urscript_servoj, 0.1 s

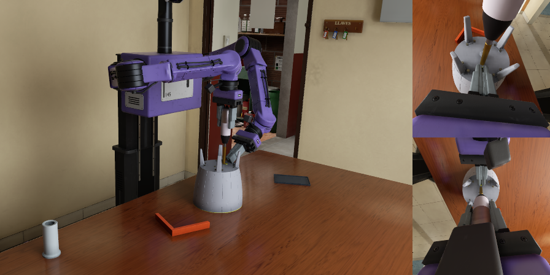R joints 98 41 92 106 58 118 114, 471 -125 292, 0 -1 -100, 100 2 0, 36. L joints 118 -7 21 87 78 -54 58, 478 -93 160, -14 -81 -57, -98 17 0, 2. Torso joints 772. Base. Camera 1288 -1297 619, -59 77 -26, 79 62 4
servoj([1.7155, 0.7150, 1.6115, 1.8437, 1.0149, 2.0638, 1.9904]) # right
rq_move(159) # right
servoj([2.0645, -0.1292, 0.3642, 1.5267, 1.3595, -0.9355, 1.0055]) # left
rq_move(250) # left
set_torso([0.772])
set_base([0.000, 0.000, 0.0000])

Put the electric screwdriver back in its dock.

servoj([1.7263, 0.7161, 1.6153, 1.8395, 1.0207, 2.0718, 1.9824]) # right
rq_move(188) # right
servoj([2.0586, -0.1347, 0.3609, 1.5216, 1.3570, -0.9325, 1.0079]) # left
rq_move(239) # left
